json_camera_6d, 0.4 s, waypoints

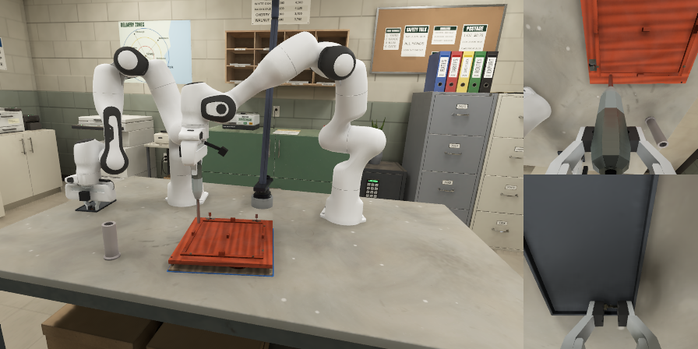R -712 138 1273, -3 97 25, 100 5 -8, 15. L -224 -17 1037, -3 97 25, -4 25 -97, 34. Camera 494, 3 -97 -25
{"right": {"position": [-0.712, 0.138, 1.273], "rotation": [0.093, -0.250, 0.964, 0.995, 0.055, -0.082], "gripper": 0.015}, "left": {"position": [-0.224, -0.017, 1.037], "rotation": [0.999, 0.034, -0.031, -0.039, 0.251, -0.967], "gripper": 0.034}}

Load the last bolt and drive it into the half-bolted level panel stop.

{"right": {"position": [-0.714, 0.134, 1.283], "rotation": [0.093, -0.250, 0.964, 0.995, 0.055, -0.082], "gripper": 0.011}, "left": {"position": [-0.223, -0.015, 1.037], "rotation": [0.999, 0.037, -0.030, -0.039, 0.251, -0.967], "gripper": 0.000}}
